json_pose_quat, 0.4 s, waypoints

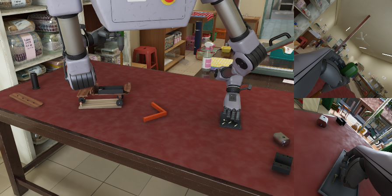R 131 -505 759, 0 0 -100, -86 52 0, 0, tips 16 39 107, 21 52 108, 5 43 68, -11 41 61, -27 39 55. L 459 -21 1159, -37 -93 -4, -90 37 -22, 25, tips 16 -25 125, 22 -65 126, 5 -65 125, -12 -65 121, -31 -59 109. Base. Camera -755 219 1391, 86 -27 -43, -30 -95 -1
{"right": {"position": [0.131, -0.505, 0.759], "rotation": [0.002, 0.491, -0.871, 0.001], "gripper": 0.000, "thumb": [0.016, 0.039, 0.107], "index": [0.021, 0.052, 0.108], "middle": [0.005, 0.043, 0.068], "ring": [-0.011, 0.041, 0.061], "little": [-0.027, 0.039, 0.055]}, "left": {"position": [0.459, -0.021, 1.159], "rotation": [0.530, 0.335, -0.637, 0.449], "gripper": 0.025, "thumb": [0.016, -0.025, 0.125], "index": [0.022, -0.065, 0.126], "middle": [0.005, -0.065, 0.125], "ring": [-0.012, -0.065, 0.121], "little": [-0.031, -0.059, 0.109]}, "base": [0.000, 0.000, 0.000]}

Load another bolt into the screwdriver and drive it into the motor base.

{"right": {"position": [0.132, -0.504, 0.764], "rotation": [0.001, 0.491, -0.871, 0.001], "thumb": [0.016, 0.043, 0.106], "index": [0.021, 0.049, 0.107], "ring": [-0.011, 0.040, 0.062], "little": [-0.027, 0.039, 0.054]}, "left": {"position": [0.459, -0.021, 1.160], "gripper": 0.010, "thumb": [0.020, -0.060, 0.112], "index": [0.021, -0.044, 0.118], "middle": [0.005, -0.056, 0.122], "ring": [-0.013, -0.061, 0.120], "little": [-0.033, -0.059, 0.109]}}
